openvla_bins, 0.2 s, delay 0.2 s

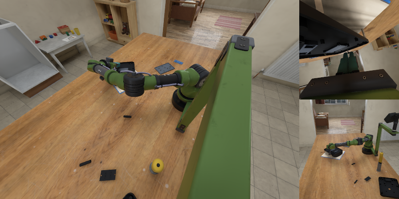R -232 -253 724, 28 -36 89, -92 -36 14, 6. Camera 537, 0 -59 -81

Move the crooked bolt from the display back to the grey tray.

129 127 126 128 128 128 0
